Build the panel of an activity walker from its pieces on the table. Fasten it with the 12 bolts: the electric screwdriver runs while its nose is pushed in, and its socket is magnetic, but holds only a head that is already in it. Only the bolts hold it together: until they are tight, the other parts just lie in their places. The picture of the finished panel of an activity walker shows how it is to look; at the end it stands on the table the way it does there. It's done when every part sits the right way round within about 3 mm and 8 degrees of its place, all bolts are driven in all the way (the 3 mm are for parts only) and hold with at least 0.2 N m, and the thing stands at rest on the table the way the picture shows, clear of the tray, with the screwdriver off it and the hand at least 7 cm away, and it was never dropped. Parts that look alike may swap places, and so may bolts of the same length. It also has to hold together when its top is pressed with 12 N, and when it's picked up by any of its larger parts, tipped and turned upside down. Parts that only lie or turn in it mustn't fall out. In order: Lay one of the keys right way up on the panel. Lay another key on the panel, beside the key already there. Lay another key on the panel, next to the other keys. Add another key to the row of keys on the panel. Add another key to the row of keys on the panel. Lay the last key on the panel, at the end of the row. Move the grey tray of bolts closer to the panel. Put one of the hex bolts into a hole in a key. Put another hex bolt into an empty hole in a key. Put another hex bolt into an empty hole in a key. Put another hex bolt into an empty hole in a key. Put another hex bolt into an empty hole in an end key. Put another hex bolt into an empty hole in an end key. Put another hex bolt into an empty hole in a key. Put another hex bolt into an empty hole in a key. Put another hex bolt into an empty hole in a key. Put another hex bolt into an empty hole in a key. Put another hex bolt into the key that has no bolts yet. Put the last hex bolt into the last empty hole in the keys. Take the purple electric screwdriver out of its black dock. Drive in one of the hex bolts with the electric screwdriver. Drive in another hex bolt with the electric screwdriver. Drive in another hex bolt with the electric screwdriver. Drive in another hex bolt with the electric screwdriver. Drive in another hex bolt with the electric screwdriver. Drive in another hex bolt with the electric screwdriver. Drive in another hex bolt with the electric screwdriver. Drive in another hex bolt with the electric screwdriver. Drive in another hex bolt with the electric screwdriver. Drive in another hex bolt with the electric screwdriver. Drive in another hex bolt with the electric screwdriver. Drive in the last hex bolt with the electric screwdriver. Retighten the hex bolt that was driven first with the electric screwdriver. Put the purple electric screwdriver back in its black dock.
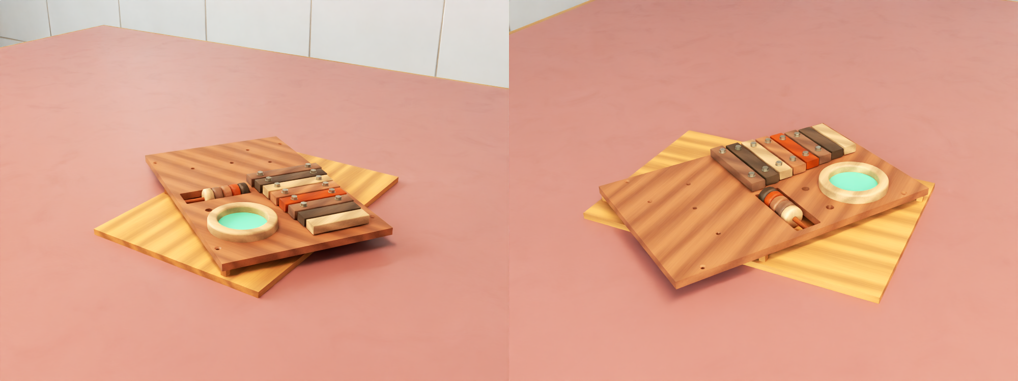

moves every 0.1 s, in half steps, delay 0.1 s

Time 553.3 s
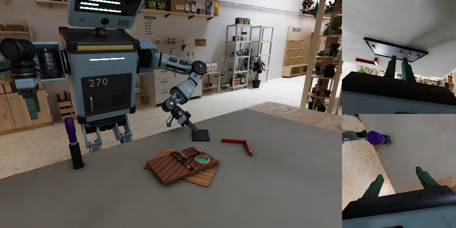C518 R379548411500600500549500413085e302503418 L534610507572569493510500600016e540529556

hold
hold
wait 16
L500500500500500500495
L500502500
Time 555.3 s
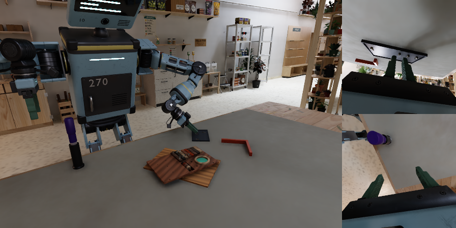C518 R379548411500600500549500413085e302503418 L534611507572569493510500600016e540530556

hold
L500506497
L500510497500502500500
L499510498
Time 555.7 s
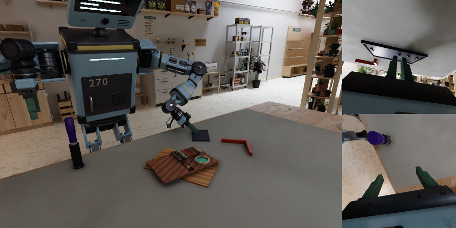C518 R379548411500600500549500413085e302503418 L534612507572569493510500600011e540530555

L498508501
L500506500
L500504500
hold
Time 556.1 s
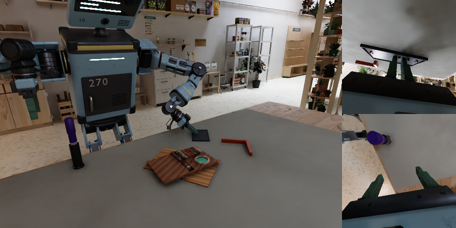C518 R379548411500600500549500413085e302503418 L534613507572569492511500599011e540531555

hold
L501502502501500502489
hold
hold
L501502502
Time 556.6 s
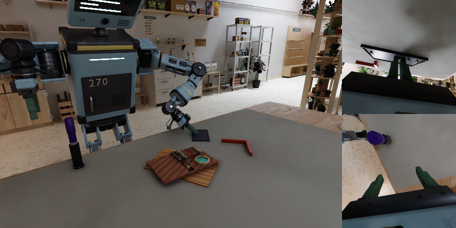C518 R379548411500600500549500413085e302503418 L534613507572569492511500599006e540531555

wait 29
L501500502
L501498502
L500490497500500503500
L498480491499500506500
L492470481501500512500
L485462468503500520500
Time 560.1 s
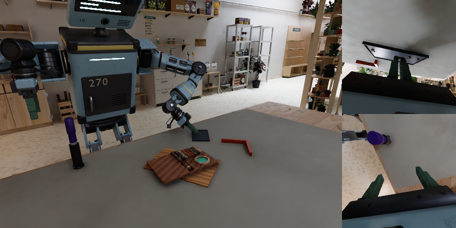C518 R379548411500600500549500413085e302503418 L534611506570571493511500599006e540529556

L482458455505500532500
L480456442505500542500
L475460433506500546500
L473468427506500549500
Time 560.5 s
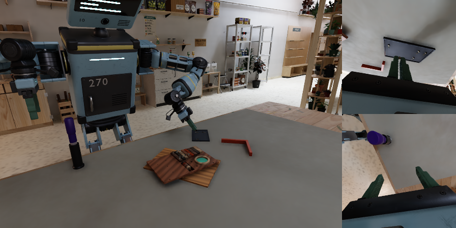C518 R379548411500600500549500413085e302503418 L530602496552585495511499599006e542522556

L472478426505500552500e504474463
L469486425507500553500
L470492427507500553500
L470498427505498552500
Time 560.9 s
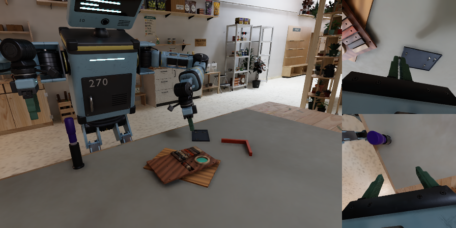C518 R379548411500600500549500413085e302503418 L523597478511599500511499599006e543517545

L471506428505498552500
L472508426505500552500
L470512427505500552500
L471516431506500549500
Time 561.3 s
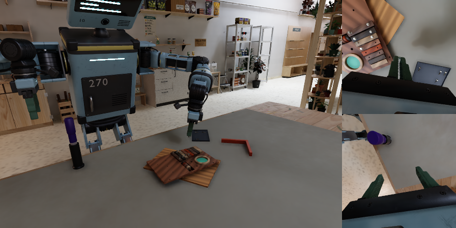C518 R379548411500600500549500413085e302503418 L518597464477597503511499599006e541521535

L477518439505500542500
L483520452503500533500
L488520466501498524500
L493518478501498514500
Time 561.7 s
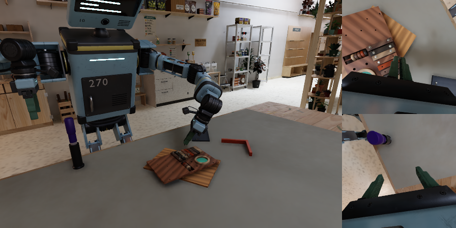C518 R379548411500600500549500413085e302503418 L513601450447584507511499599006e533531520

L497514490501500507500
L498510497
L500508500
hold
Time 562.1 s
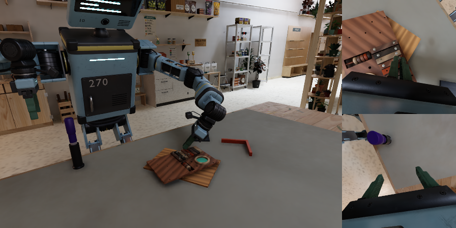C518 R379548411500600500549500413085e302503418 L511604447440580507511500599006e530535515

hold
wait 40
L498500501
L498502501
L500504500
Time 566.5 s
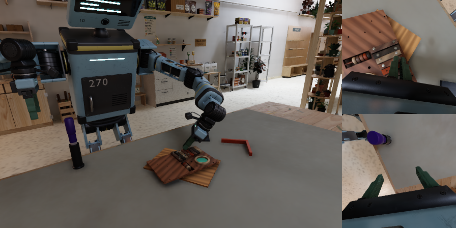C518 R379548411500600500549500413085e302503418 L511605447440580507511500599006e530535515

L500504500
L500504500
L500504500
L500504500
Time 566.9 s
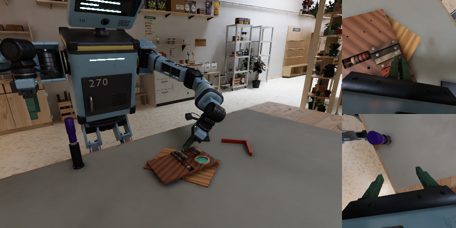C518 R379548411500600500549500413085e302503418 L511606447440580507511500599006e529535515

L500504500
L500504500
hold
hold
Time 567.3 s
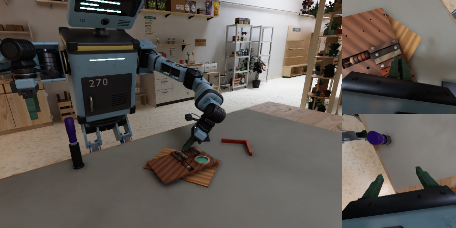C518 R379548411500600500549500413085e302503418 L511606447440580507511500599006e529536515

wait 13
L500502500500500500514
L500502500500500500506e499494496
hold
hold
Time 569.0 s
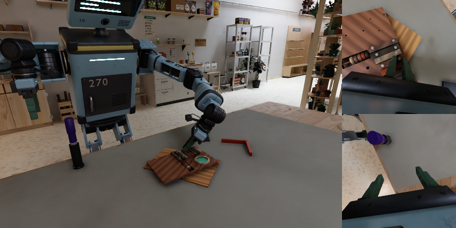C518 R379548411500600500549500413085e302503418 L511606447440580507511500599012e529535514

hold
L500498500
L500496500
L500490500
